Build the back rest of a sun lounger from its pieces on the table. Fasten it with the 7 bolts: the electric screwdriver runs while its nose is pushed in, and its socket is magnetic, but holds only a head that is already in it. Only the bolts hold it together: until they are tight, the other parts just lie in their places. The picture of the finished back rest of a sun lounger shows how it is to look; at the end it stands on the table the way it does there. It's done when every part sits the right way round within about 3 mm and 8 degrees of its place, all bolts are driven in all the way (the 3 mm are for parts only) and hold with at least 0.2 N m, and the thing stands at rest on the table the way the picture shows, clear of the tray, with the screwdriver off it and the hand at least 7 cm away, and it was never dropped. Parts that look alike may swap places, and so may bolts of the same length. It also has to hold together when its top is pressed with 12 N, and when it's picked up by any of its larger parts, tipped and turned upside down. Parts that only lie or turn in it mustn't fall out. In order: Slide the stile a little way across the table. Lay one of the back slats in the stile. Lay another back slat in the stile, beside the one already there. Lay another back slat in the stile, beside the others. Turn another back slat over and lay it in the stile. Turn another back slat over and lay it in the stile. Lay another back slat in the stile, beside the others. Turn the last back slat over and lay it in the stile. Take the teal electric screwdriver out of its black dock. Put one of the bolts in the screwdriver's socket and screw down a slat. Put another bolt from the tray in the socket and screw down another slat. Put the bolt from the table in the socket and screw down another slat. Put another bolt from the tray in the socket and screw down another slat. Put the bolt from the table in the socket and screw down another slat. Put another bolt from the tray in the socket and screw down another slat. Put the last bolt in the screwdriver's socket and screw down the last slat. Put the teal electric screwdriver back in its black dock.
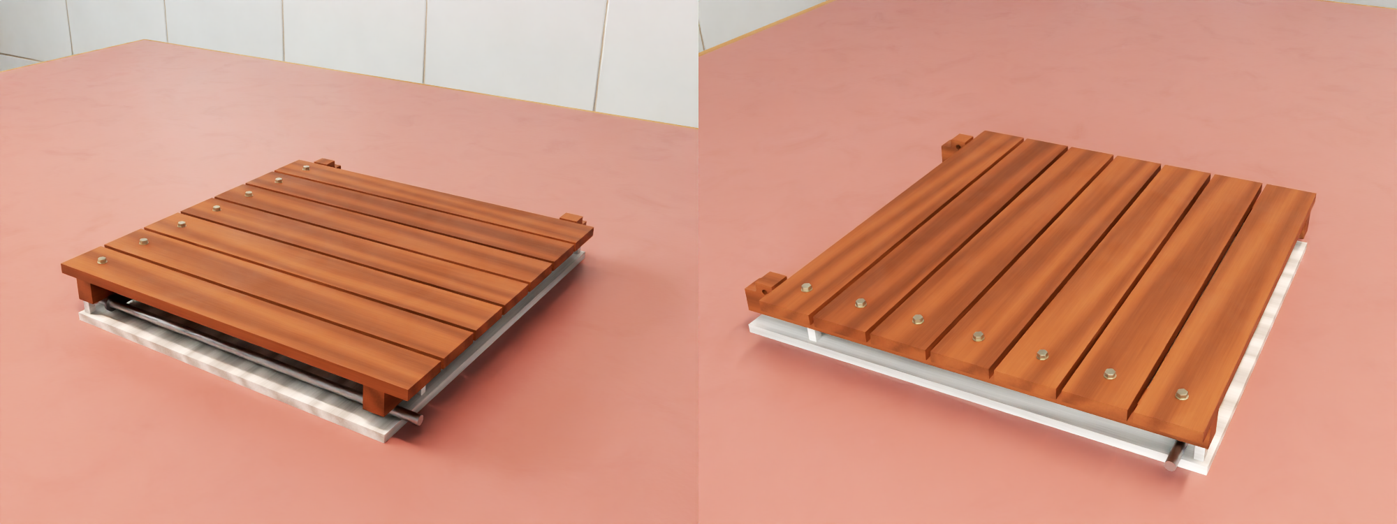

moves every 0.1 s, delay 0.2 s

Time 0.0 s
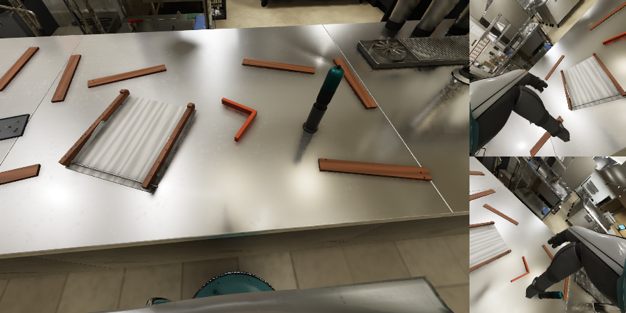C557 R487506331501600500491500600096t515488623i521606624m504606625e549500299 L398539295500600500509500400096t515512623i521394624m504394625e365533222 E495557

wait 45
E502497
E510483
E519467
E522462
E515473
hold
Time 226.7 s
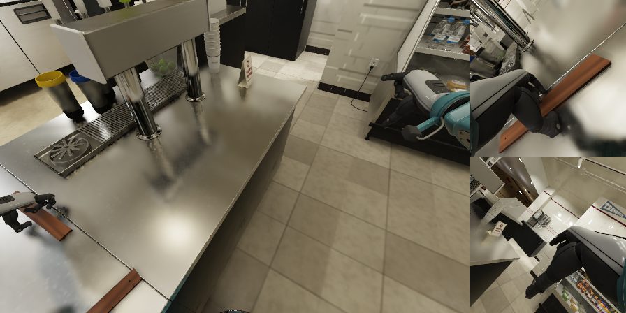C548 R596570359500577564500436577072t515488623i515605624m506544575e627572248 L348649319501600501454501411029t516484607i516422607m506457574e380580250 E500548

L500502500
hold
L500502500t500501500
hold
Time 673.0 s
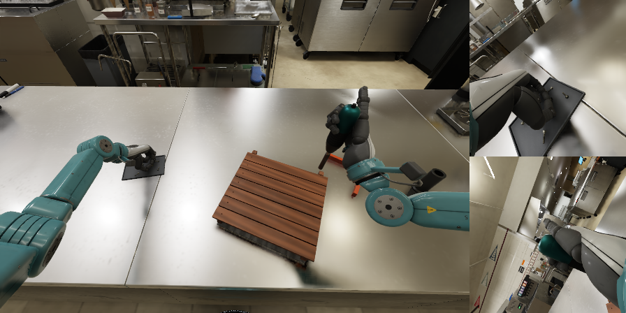C548 R547561338421460547551500586000t566596578i520531583m505525569e626551267 L421649370517598496479500402000t518459604i519446606m506457569e411589278 E500548

Lm500500497
Lm500500497
Li501505498
Lm500499498
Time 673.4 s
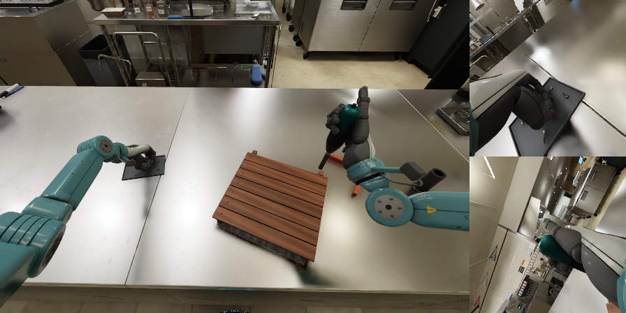C548 R547561338421460547551500586000t566596578i520531583m505525569e626551267 L421649370517598496479500402000t518459604i519446606m507457566e411589278 E500548

hold
Lm500499499
hold
Li500505497
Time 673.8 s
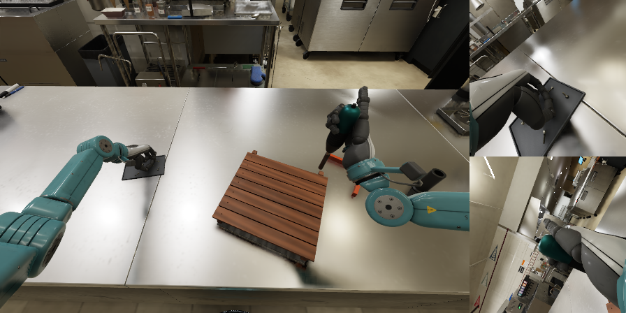C548 R547561338421460547551500586000t566596578i520531583m505525569e626551267 L421649370517598496479500402000t518459605i520446606m507456563e411589278 E500548

hold
Lt501495498
R499499500 Le510504501
hold
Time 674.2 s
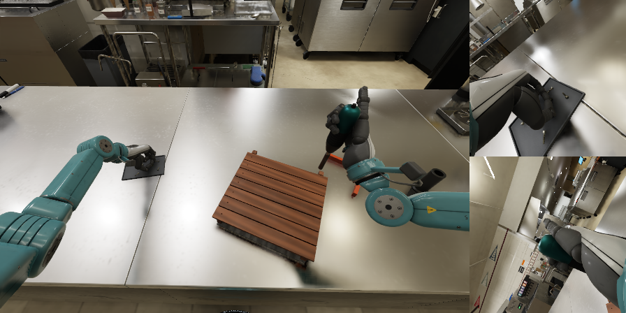C548 R547561338421460547551500586000t566596578i520531583m505525569e626551267 L421649370517598496479500402000t518459604i519446606m507455563e411589278 E500548

hold
hold
L500501500
hold
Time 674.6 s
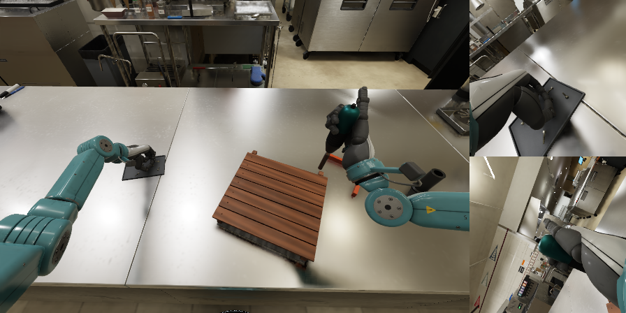C548 R546562338421460547551500586000t566596578i520531583m505525569e625551267 L421650370517598496479500402000t518459605i519446606m507455563e413590279 E500548

L500498499
L500494499
R500499500 L500489499
L500484499500500499500
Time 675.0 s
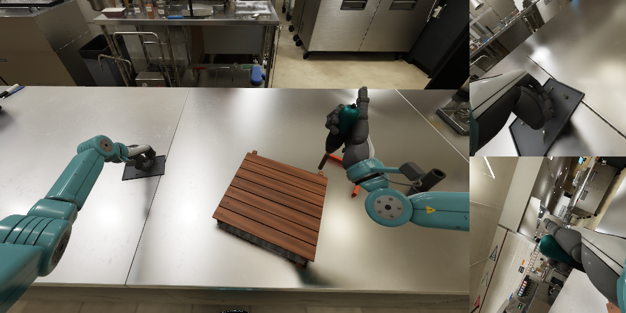C548 R546562338421460547551500586000t566596578i520531583m505525569e625551267 L421649369517598496479499402000t518459605i519446607m507455563e413590278 E500548

R498499500 L502482497500499496500
R493499499500499500500 L504481495499499493500
R485497499499498500500 L507483491499499489500
R476496499499496499500 L510487488499499486500
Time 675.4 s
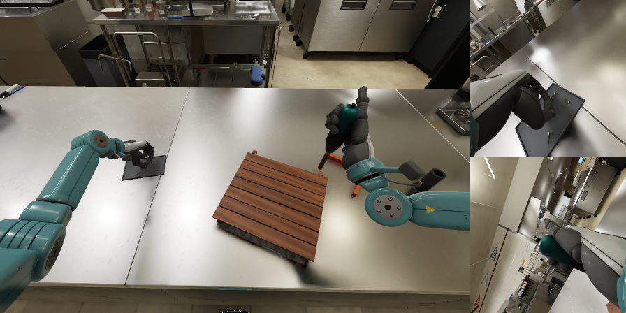C548 R546561338421460547551500586000t566596578i520531583m505525569e625551267 L421643369519598496480500402000t518459605i519446607m507455563e411591277 E500548

R468494498499494499500 L512491486498498483500
R462493497499493499500e484501522 L512492486498498482500
R458493497499492499500 L512492485498498482500
R455494497499492499500 L512493483498499482500
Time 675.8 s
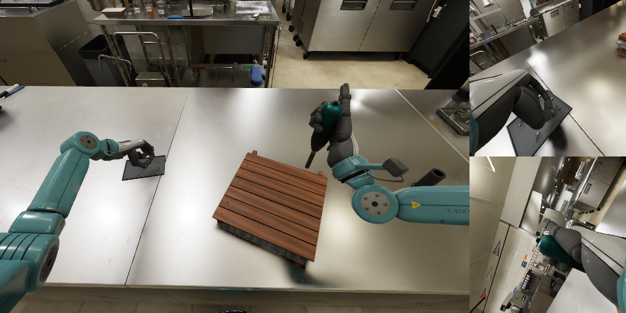C548 R535560338418461542545500589000t566596578i520531583m505525569e622552272 L427637363541591495482502402000t518459605i519446607m507455563e409593272 E500548

R454494497499492500500e474501526 L512493483498498481500
R454493496499492499500 L513493484498498480500
R455492496499492499500 L513493485498498480500
R456493497499492499500 L513493485498498481500
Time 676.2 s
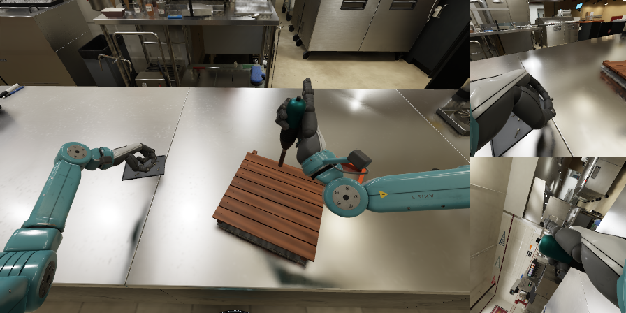C548 R518558336414461534536501593000t566596578i520531583m505525569e613553283 L432633357561579494486504401000t518459605i519446607m507455563e409598266 E500548

R456493498499492499500e470498521 L514493485498499481500i501506497
R455493498499492499500 L515493484498499481500
R456493497499492499500 L514493483498498481500t500494498
R458492497499492499500e469495516 L513494484498498482500t500494497
